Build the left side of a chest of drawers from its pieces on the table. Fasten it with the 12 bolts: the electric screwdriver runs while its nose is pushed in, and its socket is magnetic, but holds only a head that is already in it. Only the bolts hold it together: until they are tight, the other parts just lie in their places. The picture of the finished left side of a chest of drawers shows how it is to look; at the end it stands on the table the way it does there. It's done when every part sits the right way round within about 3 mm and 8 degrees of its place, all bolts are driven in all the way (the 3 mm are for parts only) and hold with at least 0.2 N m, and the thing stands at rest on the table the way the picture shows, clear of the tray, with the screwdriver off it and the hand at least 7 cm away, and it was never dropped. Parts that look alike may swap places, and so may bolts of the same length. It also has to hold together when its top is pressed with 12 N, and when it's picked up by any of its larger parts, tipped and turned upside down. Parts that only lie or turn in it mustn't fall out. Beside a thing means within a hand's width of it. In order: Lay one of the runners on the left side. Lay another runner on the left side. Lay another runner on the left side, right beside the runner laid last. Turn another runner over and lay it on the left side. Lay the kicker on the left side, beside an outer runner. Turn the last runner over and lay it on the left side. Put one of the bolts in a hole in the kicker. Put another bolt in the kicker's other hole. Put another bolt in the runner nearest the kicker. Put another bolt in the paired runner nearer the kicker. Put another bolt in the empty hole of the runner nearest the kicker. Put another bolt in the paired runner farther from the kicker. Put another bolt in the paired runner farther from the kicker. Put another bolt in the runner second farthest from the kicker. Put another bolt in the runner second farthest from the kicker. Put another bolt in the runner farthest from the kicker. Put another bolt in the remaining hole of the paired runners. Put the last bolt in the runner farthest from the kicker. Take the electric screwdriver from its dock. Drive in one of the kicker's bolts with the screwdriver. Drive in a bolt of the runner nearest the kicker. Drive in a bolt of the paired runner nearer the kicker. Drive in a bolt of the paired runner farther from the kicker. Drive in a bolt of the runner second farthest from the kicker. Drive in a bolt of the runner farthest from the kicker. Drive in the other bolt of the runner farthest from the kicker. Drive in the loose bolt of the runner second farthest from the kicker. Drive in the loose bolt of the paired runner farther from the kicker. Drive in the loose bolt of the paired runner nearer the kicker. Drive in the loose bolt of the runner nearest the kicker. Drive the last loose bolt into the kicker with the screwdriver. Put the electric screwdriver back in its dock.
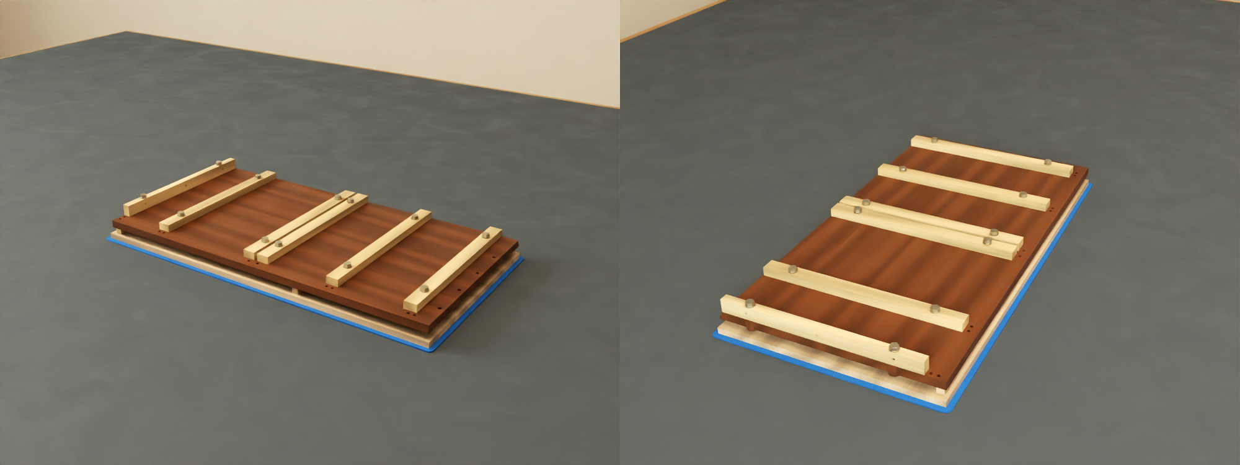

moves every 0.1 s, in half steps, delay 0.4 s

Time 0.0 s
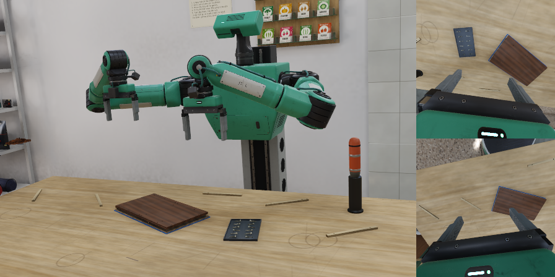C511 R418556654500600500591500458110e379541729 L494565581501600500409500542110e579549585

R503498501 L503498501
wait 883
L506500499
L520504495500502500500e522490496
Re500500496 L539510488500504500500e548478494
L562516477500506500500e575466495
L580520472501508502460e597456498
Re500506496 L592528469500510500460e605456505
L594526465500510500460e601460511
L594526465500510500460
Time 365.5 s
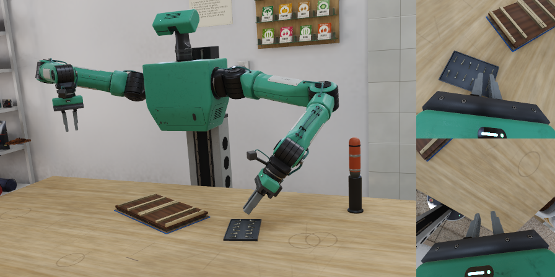C511 R362566677501600500406501466025e318509760 L522621568437577502502499600014e599547644

hold
hold
hold
hold
hold
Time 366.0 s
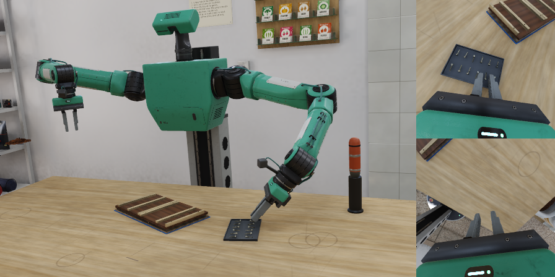C511 R362566677501600500406501466025e318509760 L525625566434575504506500600014e598550643

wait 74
L499500503
L495508503500506500500
L491514504499510498500
L491512504
L495508504
L499504503
hold
hold
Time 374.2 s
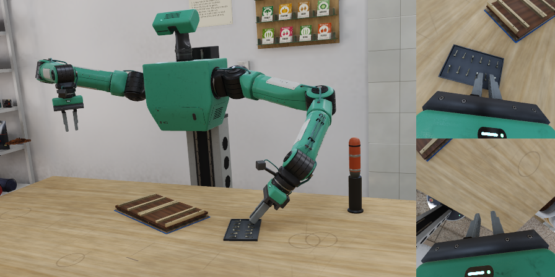C511 R362566677501600500406501466025e318509760 L524626566434575506509500600014e596551642

L499496503500500500487
hold
hold
hold
hold
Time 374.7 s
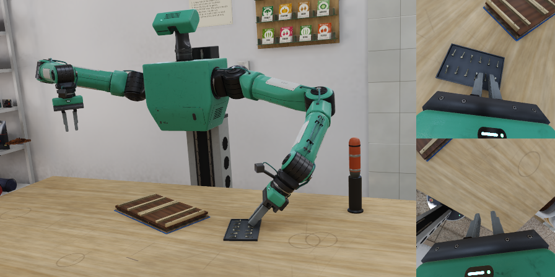C511 R362566677501600500406501466025e318509760 L524628566435576506510500600014e596552641

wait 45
L498484501499498498500
L496468502500494496500
L493464503500484491500
L488468503499474485500
L486474503500470482500
L484478503502470481500
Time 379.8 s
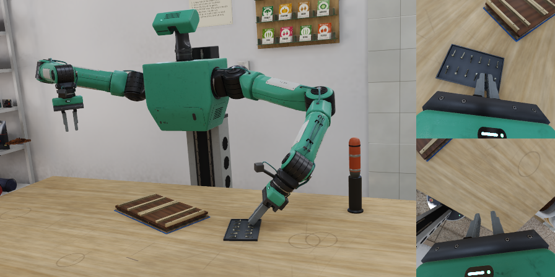C511 R362566677501600501406501466025e318509760 L523627566435576506509500600007e596551642

L485484505505470482500
L487486504505470482500
L487488506505470482500
L486490507506468481500e485484483
L486490507507468483500
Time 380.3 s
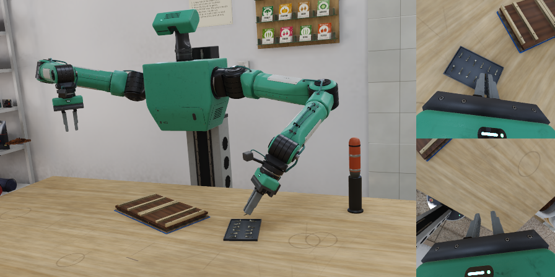C511 R362566677501600500406501466025e318509760 L521620566445583494489500599007e600545644

L484490508509470482500
L486492509510470484500
L486494509510468484500
L486492509512468483500
L485492510513470485500
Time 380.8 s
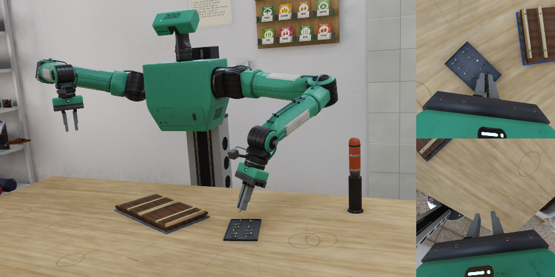C511 R362566677501600501406501466025e318509760 L516617568466593485458499591007e598541641

L485494510514470487500
L485494510514470489500
L486494511514470489500
L484494512514468489500
L484494512517468489500
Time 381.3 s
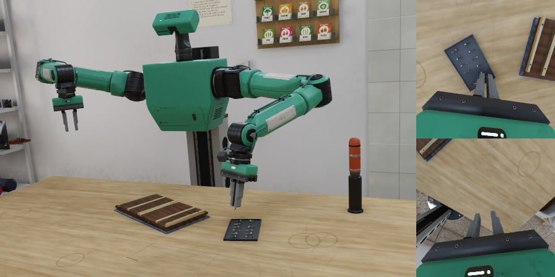C511 R362566677501600500406501466025e318509760 L513616570485598488433499574007e590540635

L484494512518470491500e461494474
Re500498496 L484496512516470492500
L482494513516470492500e464502480
L481496511517470494500
L484500512520470495500
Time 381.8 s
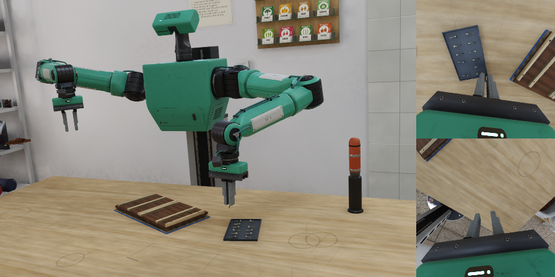C511 R362566677501600500406501466025e318509760 L508615572498600500413498550007e581540629

L481494511519470498500
L479498512519468498500
L480498514520468499500
L480498514518470500500
L479498512518470500500
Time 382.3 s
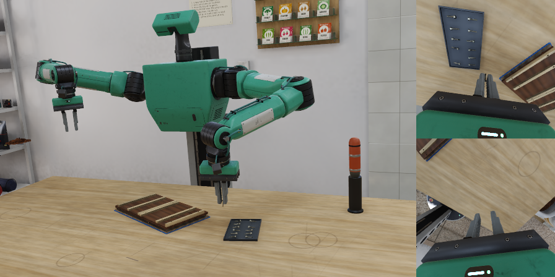C511 R362566677501600500406501466025e318509760 L503614575502598517403498523007e573540624

L478498510519470502500
L477498511518470505500e484508494
L477498511518468505500
L478500510519468506500
L477502511517470507500
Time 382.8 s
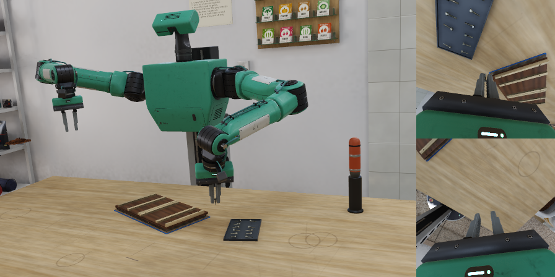C511 R362566677501600500406501466025e318509760 L498614578496594533400498495007e567543622

L477502511517470507500
L476504510516470510500
L477508507516470510500
L477510507516470510500
L481516507512474510500
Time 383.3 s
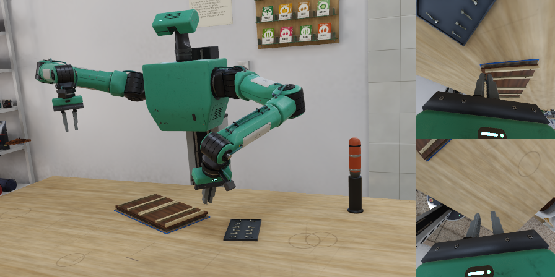C511 R362566677501600500406501466025e318509760 L491614580481586546406498465007e565546621

L487518506508482507500
L493512503504490505500
hold
hold
hold
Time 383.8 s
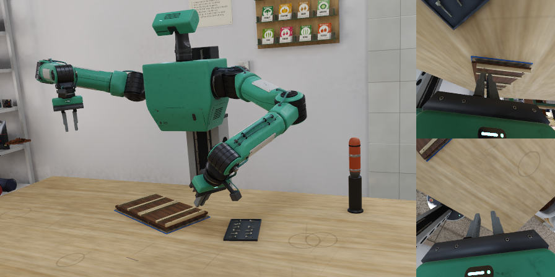C511 R362566677501600500406501466025e318509760 L484616582460576551420498440007e567552623

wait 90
L502500504
L506504508498500501500e503496501
L507506510496500502500
L506506508
L504508505
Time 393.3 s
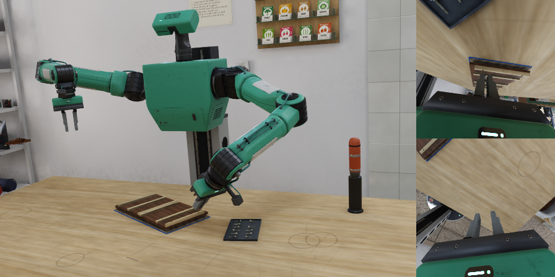C511 R362566677501600500406501466025e318509760 L483619583454574550424497435007e568553623

L504506503
L501504502
hold
hold
hold
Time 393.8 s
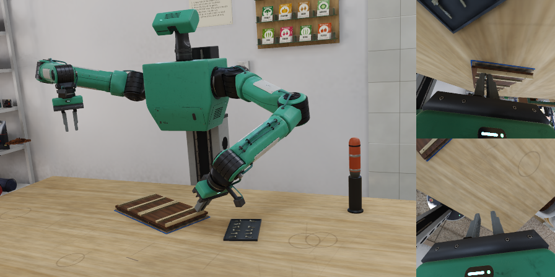C511 R362566677501600500406501466025e318509760 L485621584454574549424496435007e569553624

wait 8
L501502502
L502506504
L502508504
L501506502
hold
hold
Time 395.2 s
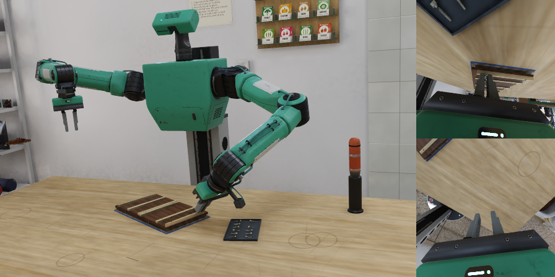C511 R362566677501600500406501466025e318509760 L485622584454574549424496435007e569553624

hold
L502498504
hold
L499498503
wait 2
L500500500
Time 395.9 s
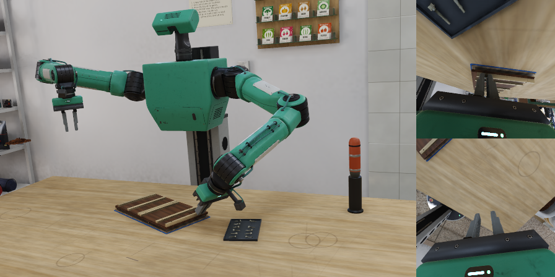C511 R362566677501600500406501466025e318509760 L485624584454574549424496435007e569554624

hold
L501498502
L503498501
hold
L502498504
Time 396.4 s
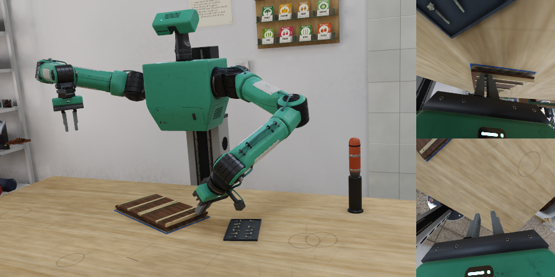C511 R362566677501600500406501466025e318509760 L485624584454574549424496435007e569554624

hold
hold
L499498503
hold
hold
L501498502
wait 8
L501498502500500500514
L501498502500500500507
hold
hold
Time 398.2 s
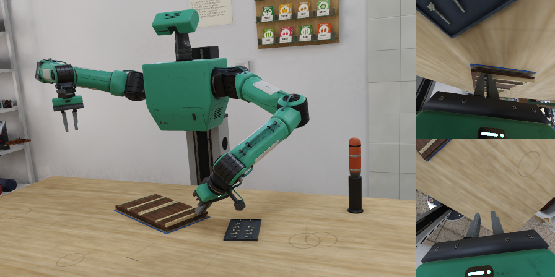C511 R362566677501600500406501466025e318509760 L485624584454574549424496435007e569554624

hold
hold
hold
hold
hold
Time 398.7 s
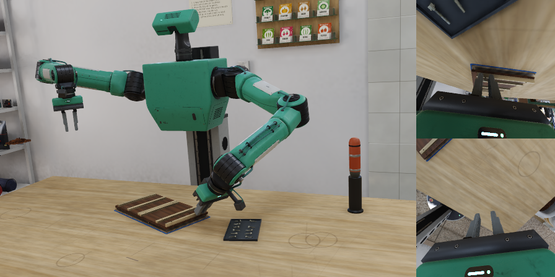C511 R362566677501600500406501466025e318509760 L485624584454574549424496435014e569554624

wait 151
L502490499
L505476497498500501500
L510464493494498496500
L514460489488492488500
L519464484481488483500
L523476484479488479500
L525484483477486476500e514464502
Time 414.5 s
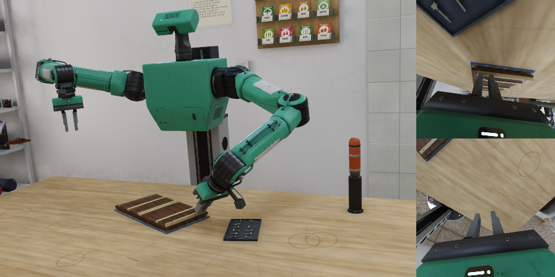C511 R362566677501600501406501466025e318509760 L485621584454574549424496435014e570553625

L526490481477486476500
L526492481479486475500
L526496481480486472500
L526498481480486472500
L527498482481486474500
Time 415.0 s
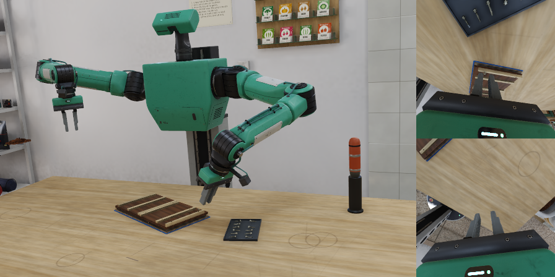C511 R362566677501600500406501466025e318509760 L491614579464588530431496428014e576544626

L530498483480486472500
L532500483482486471500
L530502483482486471500e481484489
L530504483483484470500
L528502484483486470500
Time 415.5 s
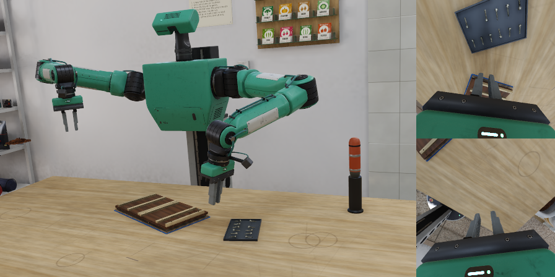C511 R362566677501600501406501466025e318509760 L497613574483598510439497421014e577538626

L529504486485486469500
L531504485485486469500
L531506485487486469500
L531508485487486469500
L531512487489486468500e456500482
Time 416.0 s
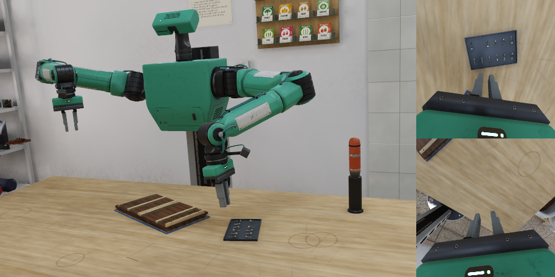C511 R362566677501600500406501466025e318509760 L506615568513599491452498412014e573535624

L532516489489486468500
L533522486489486468500
L531528487491486473500
L523528493495490480500
L514522497497496488500
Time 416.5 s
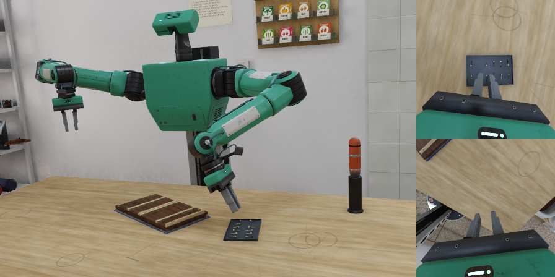C511 R362566677501600500406501466025e318509760 L515617564544588483464500407014e564534620

hold
L501500502500500500500
hold
hold
hold
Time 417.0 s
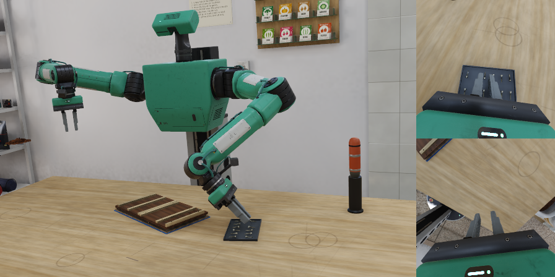C511 R362566677501600500406501466025e318509760 L522625560564575483474500403014e555539617

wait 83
L503500501
L507506501500504500500
L512514501500506500500
L509514500500504500500
L505512502
L503506501500502500500
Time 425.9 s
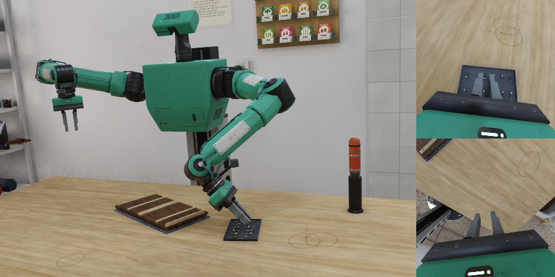C511 R362566677501600500406501466025e318509760 L522625560563575483473501404014e555540617

hold
L501498502
L501498502500500500487
L501498502
hold
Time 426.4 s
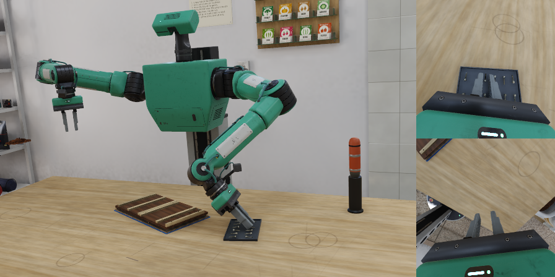C511 R362566677501600500406501466025e318509760 L523628560563575481470501405014e556541617

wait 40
L501496502
L498482501499500503500
L492468502501502506500e504480500
L479462503505506515500
L466462503507510523500
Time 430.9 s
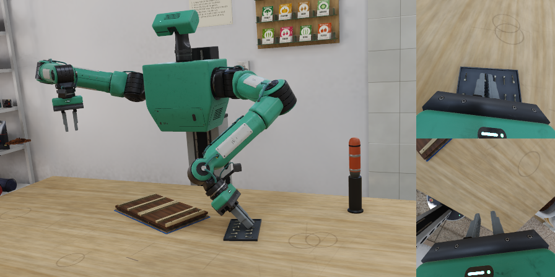C511 R362566677501600500406501466025e318509760 L524628560563575481470501405007e556541617

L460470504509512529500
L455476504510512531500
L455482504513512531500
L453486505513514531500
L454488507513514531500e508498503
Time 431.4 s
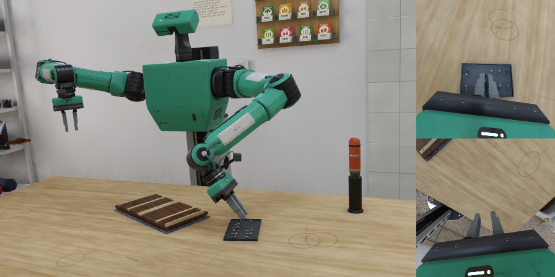C511 R362566678501600500406501466025e318509760 L518620560551584481465500406007e560536619

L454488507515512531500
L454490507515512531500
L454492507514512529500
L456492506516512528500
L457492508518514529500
